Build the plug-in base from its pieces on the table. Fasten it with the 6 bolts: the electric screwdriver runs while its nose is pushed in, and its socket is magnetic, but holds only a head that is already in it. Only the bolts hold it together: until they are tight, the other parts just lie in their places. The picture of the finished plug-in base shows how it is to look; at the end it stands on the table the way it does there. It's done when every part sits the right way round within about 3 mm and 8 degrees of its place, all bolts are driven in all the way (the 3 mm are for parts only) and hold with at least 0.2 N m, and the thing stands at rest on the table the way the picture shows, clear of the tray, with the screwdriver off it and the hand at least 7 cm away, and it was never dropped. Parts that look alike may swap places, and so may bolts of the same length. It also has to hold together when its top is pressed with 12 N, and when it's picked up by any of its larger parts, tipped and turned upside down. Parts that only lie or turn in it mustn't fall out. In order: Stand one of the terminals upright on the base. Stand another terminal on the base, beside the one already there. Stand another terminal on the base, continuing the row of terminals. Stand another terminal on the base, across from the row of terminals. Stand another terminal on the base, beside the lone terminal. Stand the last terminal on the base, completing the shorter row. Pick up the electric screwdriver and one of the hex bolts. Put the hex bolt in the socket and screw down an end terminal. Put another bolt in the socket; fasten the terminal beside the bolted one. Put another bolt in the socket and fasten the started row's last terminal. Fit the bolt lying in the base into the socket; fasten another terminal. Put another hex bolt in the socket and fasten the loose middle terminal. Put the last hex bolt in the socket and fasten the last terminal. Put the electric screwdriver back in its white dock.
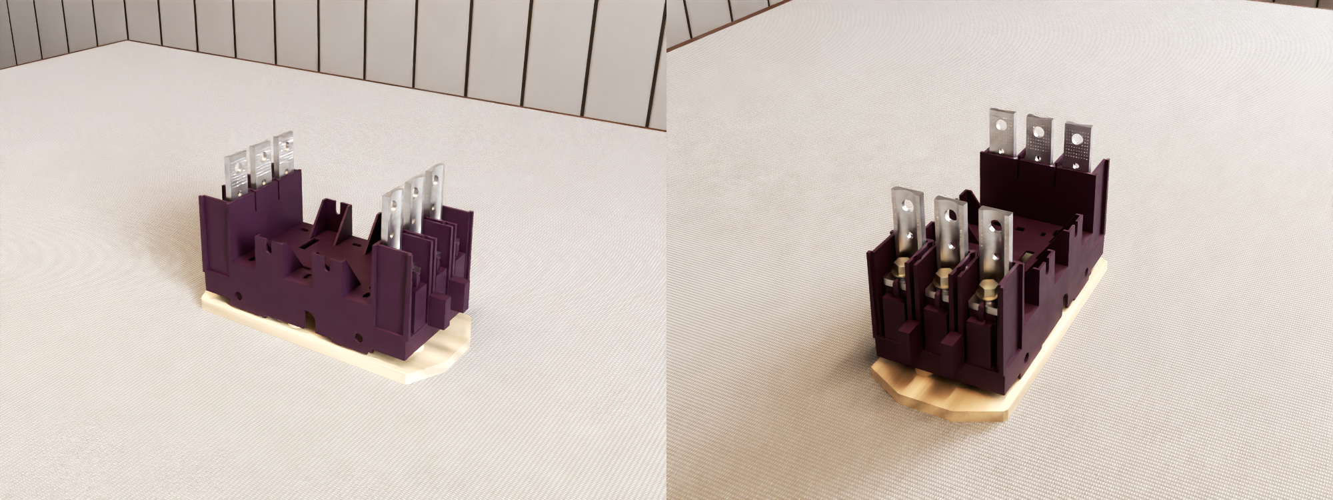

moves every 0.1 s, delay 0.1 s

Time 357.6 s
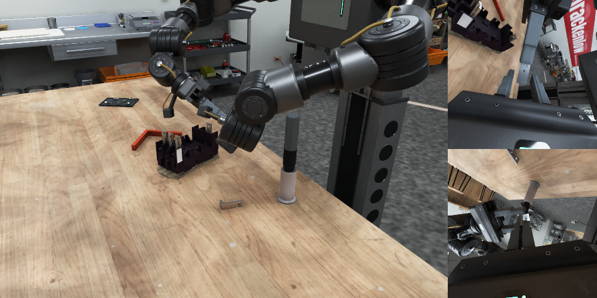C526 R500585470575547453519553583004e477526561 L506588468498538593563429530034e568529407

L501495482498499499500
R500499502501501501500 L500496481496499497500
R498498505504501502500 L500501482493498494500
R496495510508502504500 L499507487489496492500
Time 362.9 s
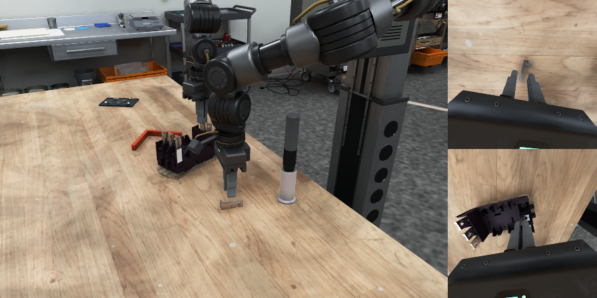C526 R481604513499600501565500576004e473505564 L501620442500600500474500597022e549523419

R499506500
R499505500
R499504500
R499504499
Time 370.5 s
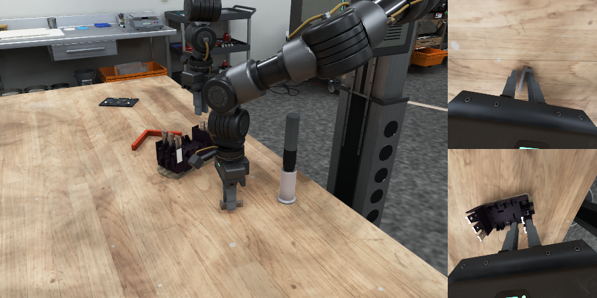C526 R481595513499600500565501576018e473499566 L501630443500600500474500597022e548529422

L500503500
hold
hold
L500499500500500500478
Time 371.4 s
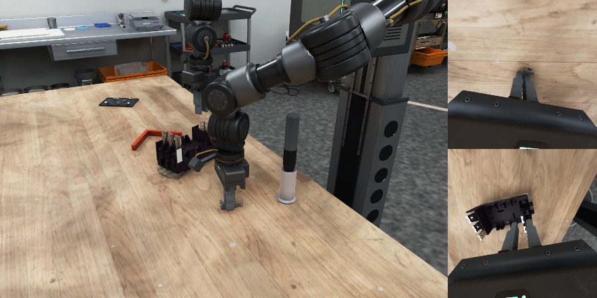C526 R481595513499600501565500576018e473499566 L501631442500600500474500597004e548530422

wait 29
R501499499499499500500 L501498501
R503498498498496500500 L501494501
R506496496497492500500 L501489502501499500500
R509495495496488501504 L502484503502497499500
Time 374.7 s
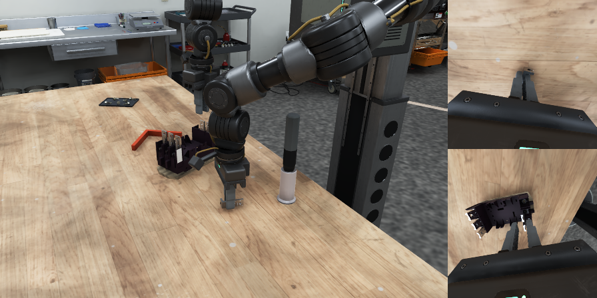C526 R482594512499600498561502580018e472498567 L501629443500600500474500597004e549529421

R513493492494483502500 L504480507504494497500
R515492490493479503500 L506475511507491495500
R517491488492476503500e501490502 L510474516510487492500
R519490488492475504500 L512474520512484490500e500486496
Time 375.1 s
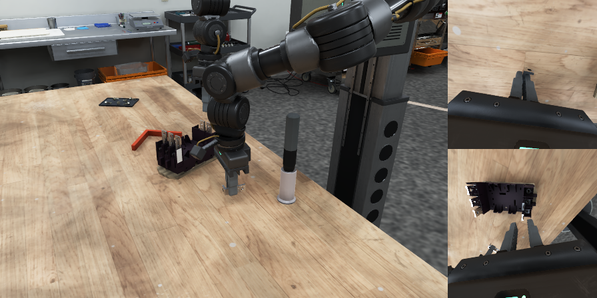C526 R488591508497599488535513593022e472495567 L504619447506599510461493592004e550525419

R520489488492474505500 L513475524514481488500
R520489487491474506500 L514474525515480485500e499486499
R520490488491475507500 L515475525515480483500e498487501
R520490488492475508500 L514475526514480482500e498487501
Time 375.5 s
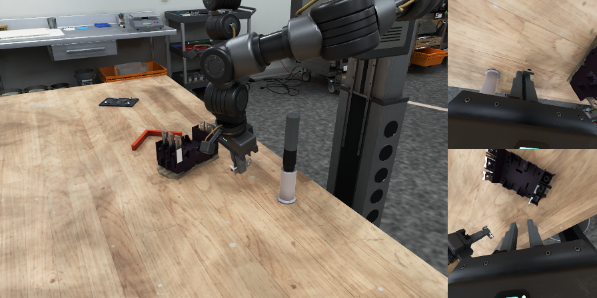C526 R497587502495596474496526597022e473492567 L509609457519592533435487575004e550519418

R521490488492475509500 L515476527513480481500
R521490488492475510504 L515476526512481480500e499495500
R521488487492476510500 L515475525511483479500
R520489488492477511500 L514476524510485479500e498498502
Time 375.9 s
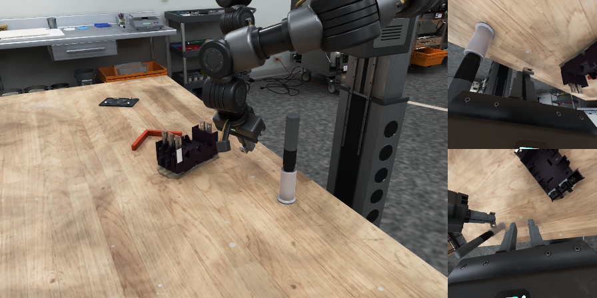C526 R505582497494592461458533585026e475489565 L515598468531578555415497552004e549516418

R520490488492476512500 L512478522509487480500
R519489488493477513500 L509481518508489483500e499500500
R519490487493478513500 L507486514506492487500
R518490487493479514500 L505490509503495491500e500498499
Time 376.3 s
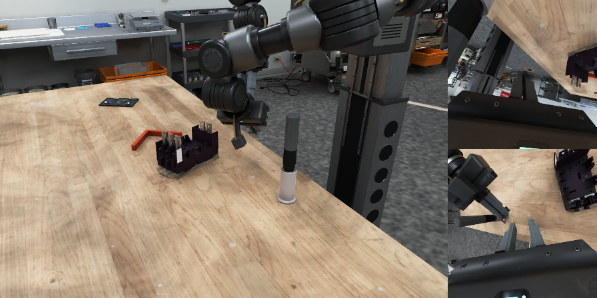C526 R514578492492586449427530561026e477487561 L520591476539562568409515538004e549517418

R517494487493481513503 L504494505502498495500
R514497487494485511500 L502497502
R510502487496489508500
R506505488497492506495 L499500500500500500500
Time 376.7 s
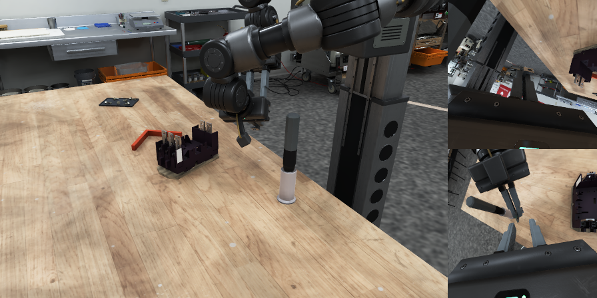C526 R520577486491580441411520540029e480489556 L521589477540559570409518537004e549516418

R503506491498496504500
R501506494
R500505496500500500500
hold
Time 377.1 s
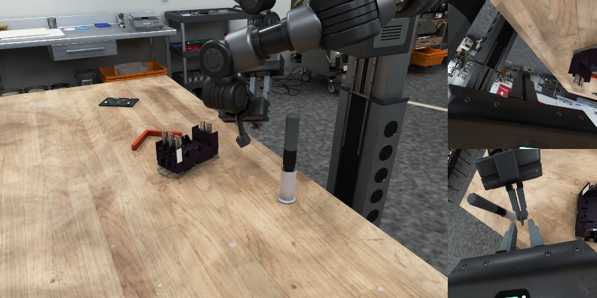C526 R520579483491579439409518537024e481492554 L520589477540559570409518537004e549516418

hold
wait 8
R500501500
R500502498
R500504496
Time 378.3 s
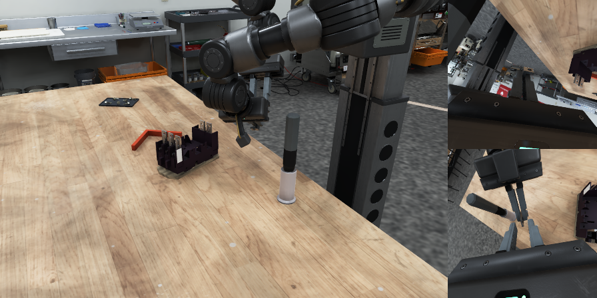C526 R520580482491579439409518537024e480493554 L520589477540559570409518537004e549516418

R500507495
R500509494
R500509493
R500508494
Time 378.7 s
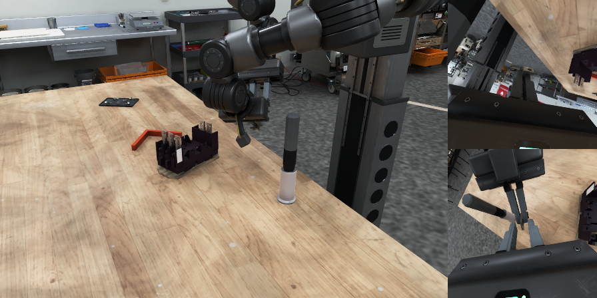C526 R520583480491579439409518537024e481496552 L520589477540559570409518537004e549516418

R500506496e501503497
R499503498
hold
hold
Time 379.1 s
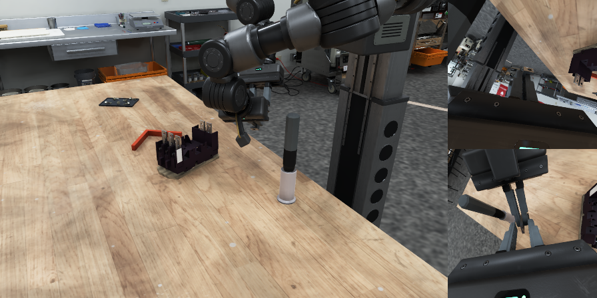C526 R520585478491579439409518537024e481497551 L520589477540559570409518537004e549515419

R500499500500500500476
hold
hold
hold
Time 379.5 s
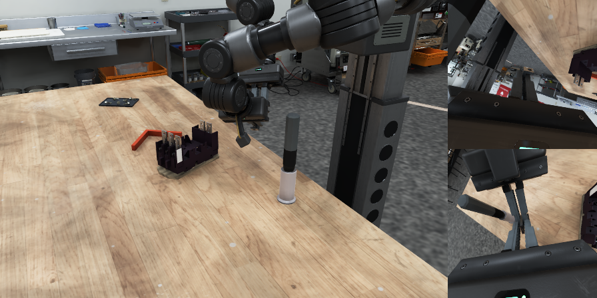C526 R520585478491579439409518537004e481497551 L520589477540559570409518537004e549515418

L501500500500500500518
hold
hold
hold
